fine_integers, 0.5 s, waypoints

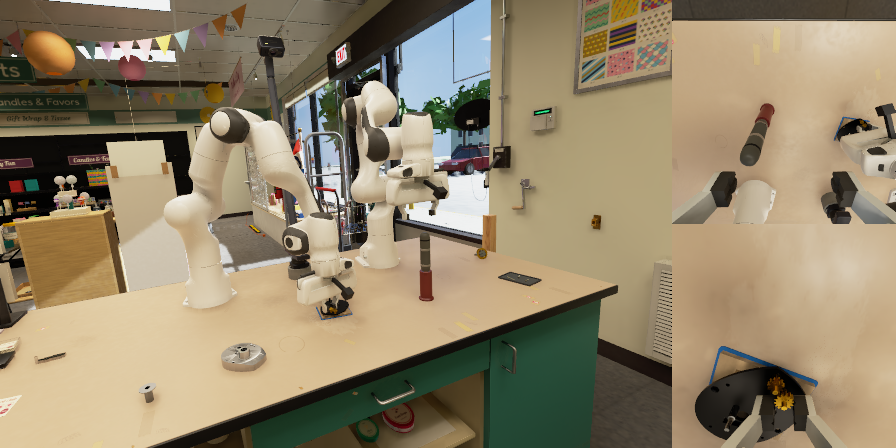R 411 -35 792, 2 0 -100, 25 -97 0, 15. L 510 230 1056, 0 0 -100, 0 -100 0, 80. Camera 1318 -375 1227, -91 38 -18, 40 91 -7
41112,-3546,79178,-31160,-3979,-260,1468,50978,22993,105551,-31408,-29,24,8000

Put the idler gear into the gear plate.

40988,-3791,79670,-30973,-5075,-411,49,50983,22985,105549,-31408,-26,26,8000
